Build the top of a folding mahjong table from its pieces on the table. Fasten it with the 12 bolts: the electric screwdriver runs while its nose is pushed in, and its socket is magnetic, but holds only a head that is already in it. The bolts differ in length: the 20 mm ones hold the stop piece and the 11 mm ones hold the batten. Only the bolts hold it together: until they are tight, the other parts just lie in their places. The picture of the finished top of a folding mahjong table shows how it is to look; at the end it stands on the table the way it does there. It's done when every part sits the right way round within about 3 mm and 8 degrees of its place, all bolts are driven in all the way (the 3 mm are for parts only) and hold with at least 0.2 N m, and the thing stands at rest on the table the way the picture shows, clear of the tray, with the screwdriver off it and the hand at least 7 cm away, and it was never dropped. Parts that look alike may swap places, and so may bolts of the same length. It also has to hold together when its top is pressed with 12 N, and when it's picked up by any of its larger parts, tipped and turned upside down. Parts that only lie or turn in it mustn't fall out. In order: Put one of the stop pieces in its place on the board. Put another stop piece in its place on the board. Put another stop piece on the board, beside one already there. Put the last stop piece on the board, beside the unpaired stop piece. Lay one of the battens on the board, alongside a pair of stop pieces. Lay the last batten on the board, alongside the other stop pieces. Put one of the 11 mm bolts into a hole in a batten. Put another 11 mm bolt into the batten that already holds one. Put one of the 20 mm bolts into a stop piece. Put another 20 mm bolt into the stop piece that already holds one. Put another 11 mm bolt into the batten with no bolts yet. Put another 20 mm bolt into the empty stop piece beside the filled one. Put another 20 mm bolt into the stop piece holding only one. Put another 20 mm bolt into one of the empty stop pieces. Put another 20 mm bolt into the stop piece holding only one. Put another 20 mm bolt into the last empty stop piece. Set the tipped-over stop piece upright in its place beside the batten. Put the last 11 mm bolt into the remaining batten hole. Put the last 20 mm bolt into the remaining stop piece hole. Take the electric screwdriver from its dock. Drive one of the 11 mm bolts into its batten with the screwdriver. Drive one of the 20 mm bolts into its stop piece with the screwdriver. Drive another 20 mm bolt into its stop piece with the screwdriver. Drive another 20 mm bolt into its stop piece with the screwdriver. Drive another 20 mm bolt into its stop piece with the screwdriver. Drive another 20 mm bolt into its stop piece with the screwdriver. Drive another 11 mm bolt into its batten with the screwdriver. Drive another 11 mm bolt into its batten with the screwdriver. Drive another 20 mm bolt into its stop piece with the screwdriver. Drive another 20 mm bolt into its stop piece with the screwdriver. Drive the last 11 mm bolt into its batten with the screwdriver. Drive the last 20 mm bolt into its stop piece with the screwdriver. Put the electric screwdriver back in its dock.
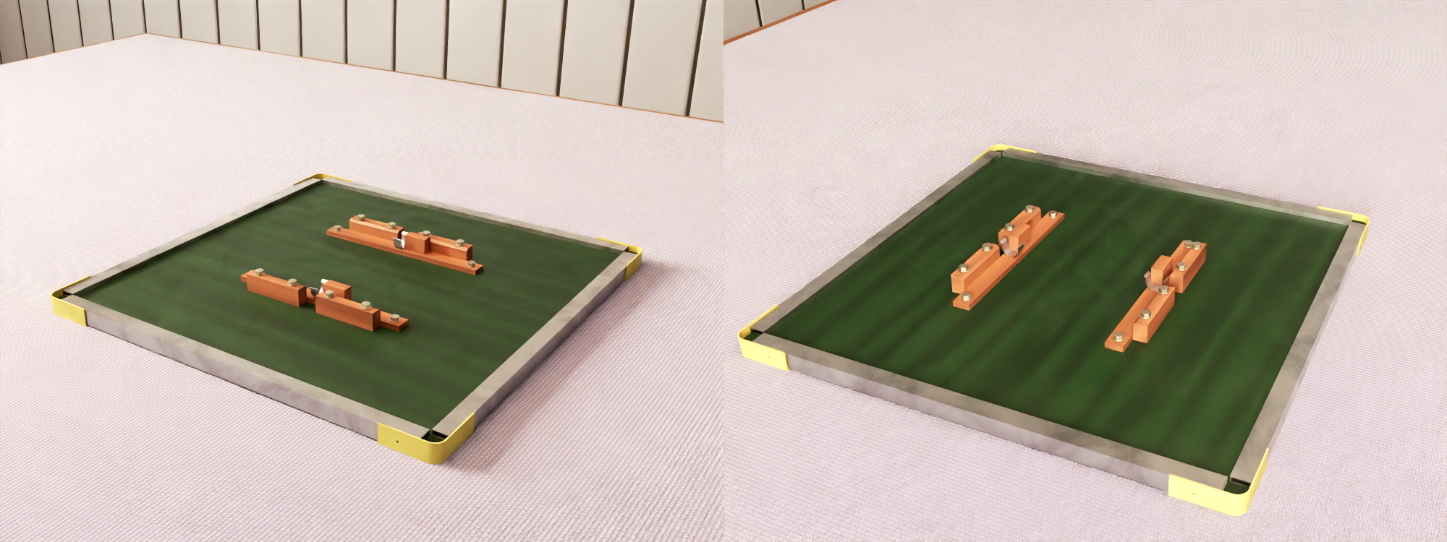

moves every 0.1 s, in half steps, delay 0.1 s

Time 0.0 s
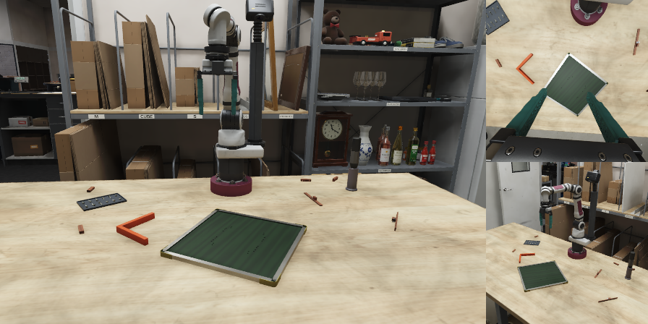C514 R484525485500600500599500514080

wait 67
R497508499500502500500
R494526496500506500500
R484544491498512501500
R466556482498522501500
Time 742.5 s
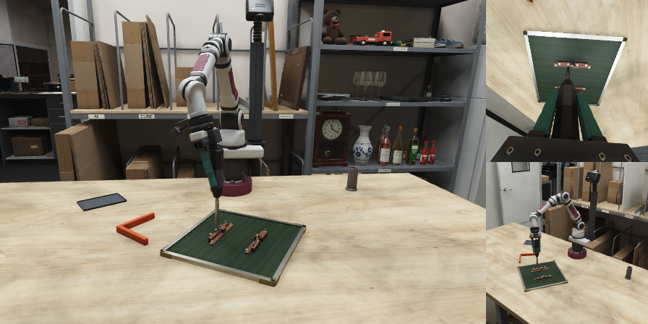C514 R486569462527595487541500591033

hold
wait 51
R498504501
R496510501501500502500
R496514501
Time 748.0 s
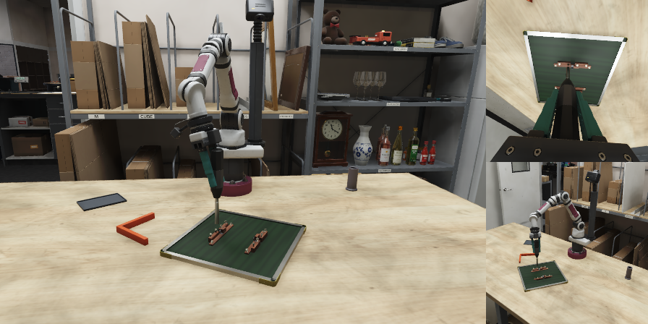C514 R485570462527595488541500591033

R498514501
R498512501
R498508501
R500506500
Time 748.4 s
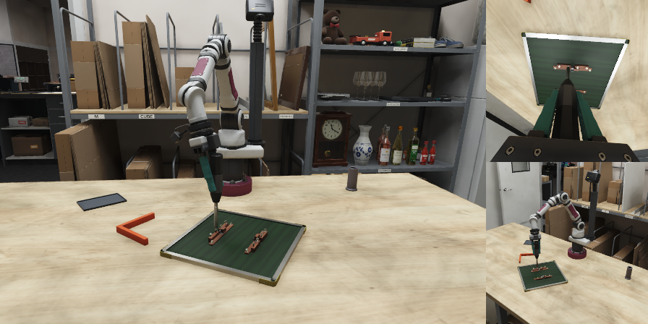C514 R485573462527596488541500591033

R500506500
R501504502
R501504502
R500502500
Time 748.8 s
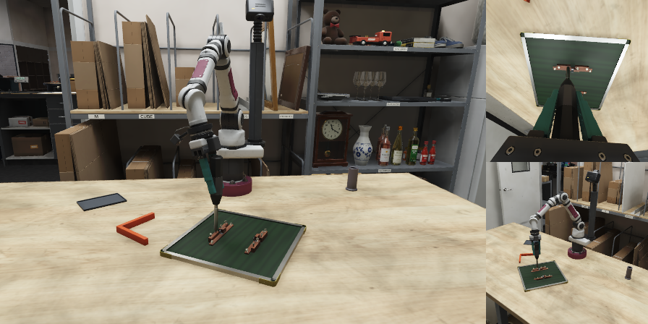C514 R485574462527596488541500591033

R500502500
hold
R498504501
R500506500
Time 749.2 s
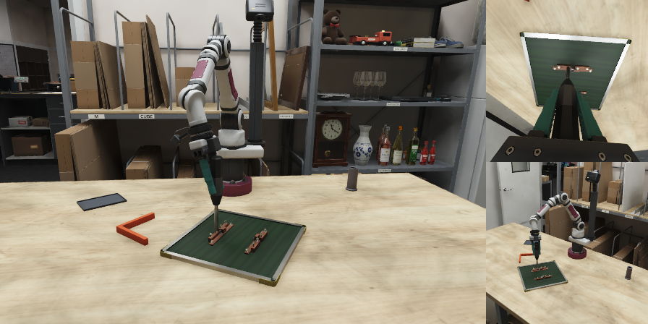C514 R485575462527595488541500591033

hold
hold
R500504500
hold
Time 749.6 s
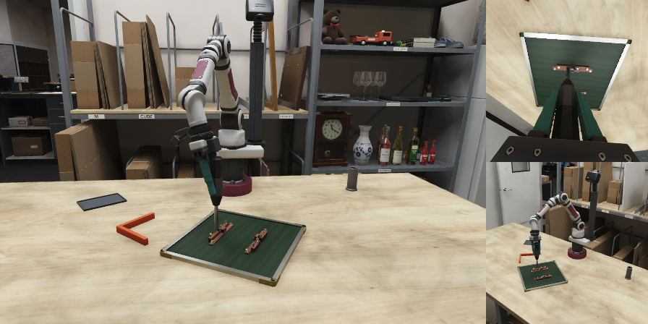C514 R485575462527595488541500591033

hold
hold
R500506500
hold
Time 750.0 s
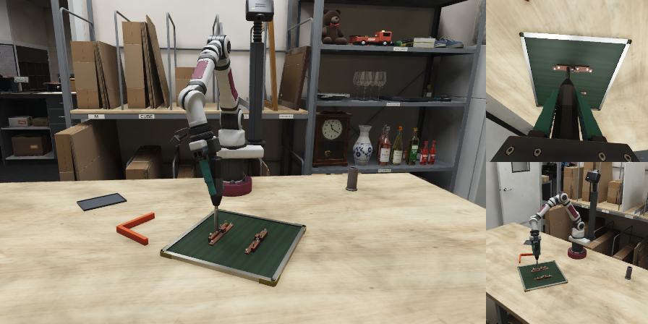C514 R485575462527595488541500591033

hold
hold
hold
hold
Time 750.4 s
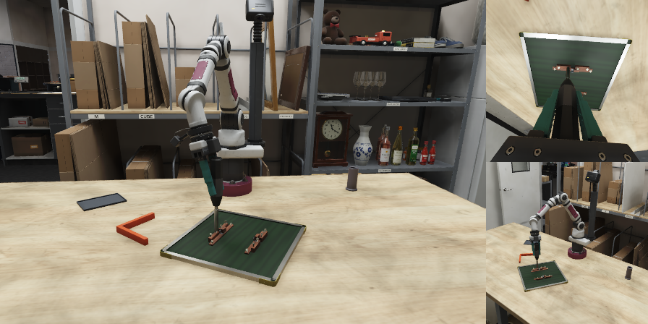C514 R485575462527595488541500591033

hold
hold
R500506500
hold
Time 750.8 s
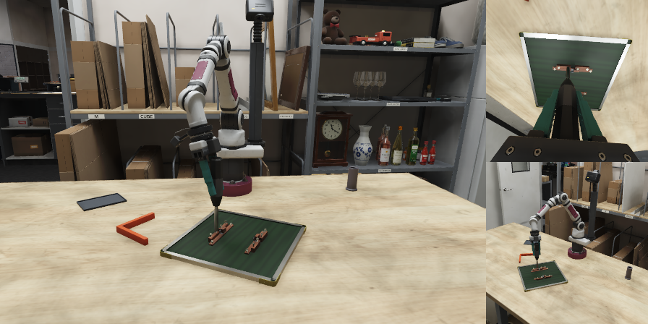C514 R485575462527595488541500591033

hold
hold
hold
hold
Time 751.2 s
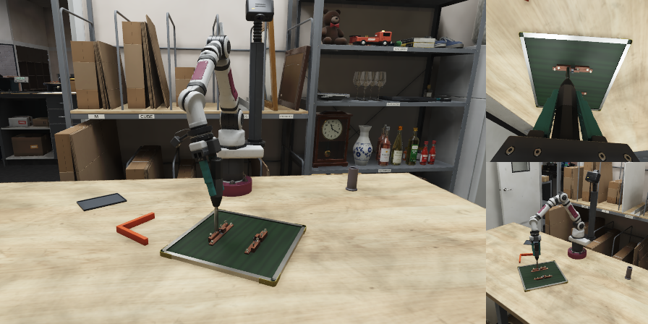C514 R485576462527595488541500591033

hold
R500504500
hold
R500506500
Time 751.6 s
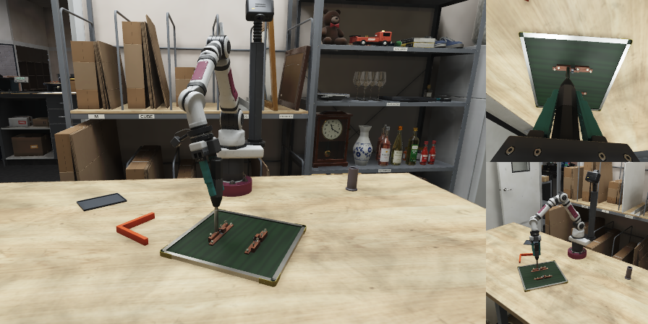C514 R485576462527595488541500591033

hold
hold
hold
hold
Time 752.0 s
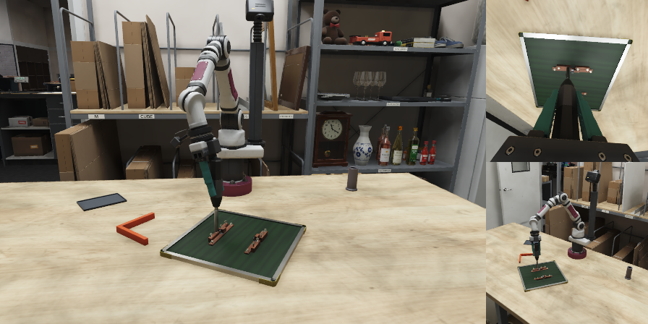C514 R485576462527595488541500591033

hold
R500504500
hold
R500506500
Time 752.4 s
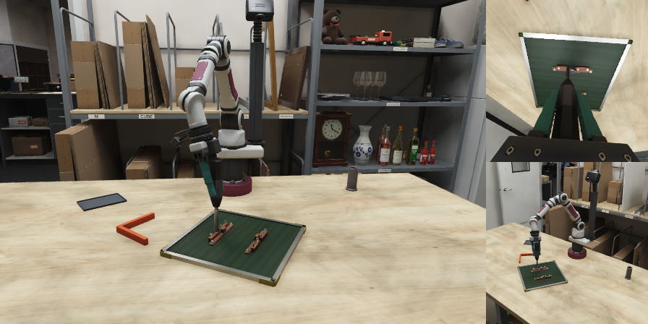C514 R485576462527595488541500591033

hold
hold
hold
hold
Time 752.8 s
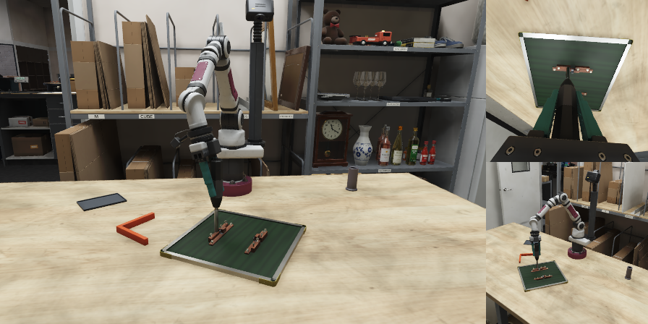C514 R485576462527595488541500591033

hold
hold
R500504500
hold
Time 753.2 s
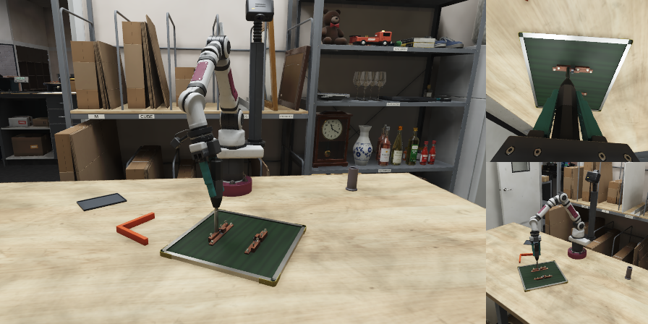C514 R485576462527595488541500591033

R500506500
hold
hold
hold
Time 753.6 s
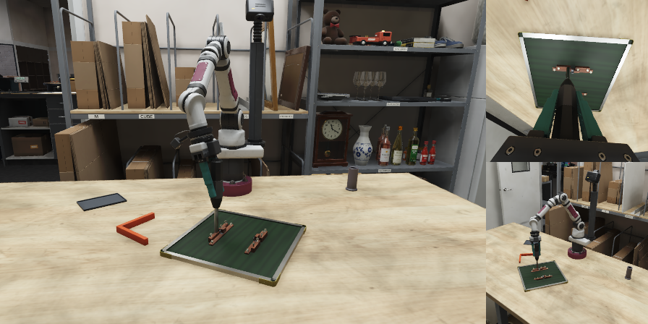C514 R485577462527595488541500591033

hold
hold
R500504500
hold
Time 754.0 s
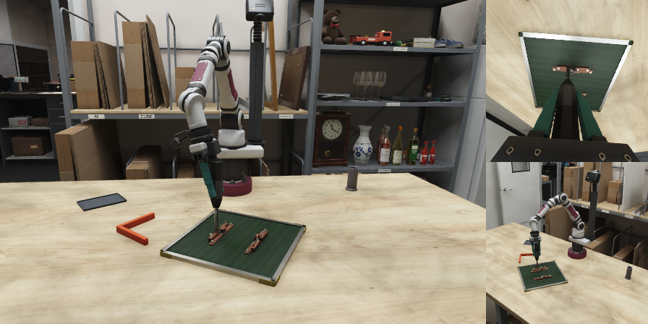C514 R485577462527595488540500592033

hold
hold
R500506500
hold
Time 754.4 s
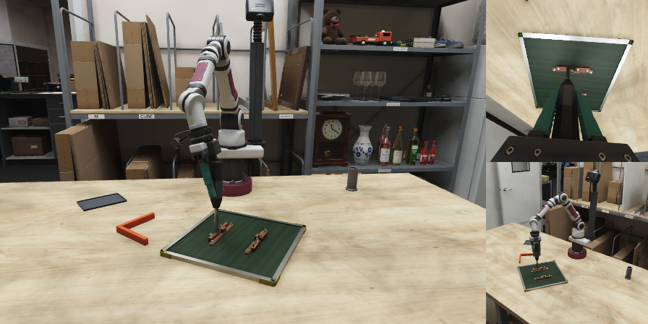C514 R485577462527595488541500591033

hold
hold
hold
hold
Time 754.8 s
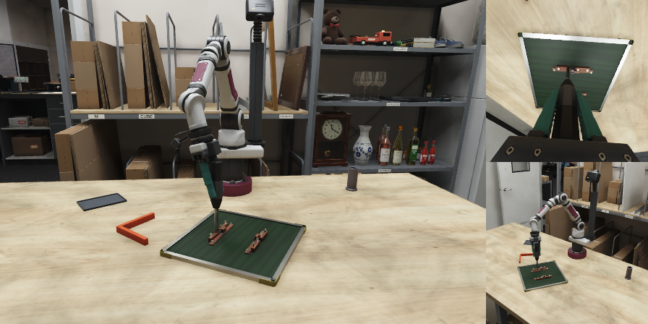C514 R485577462527595488541500591033

R500502500
R499496496504500499500
R497492491509500497500
R492496484515500495500
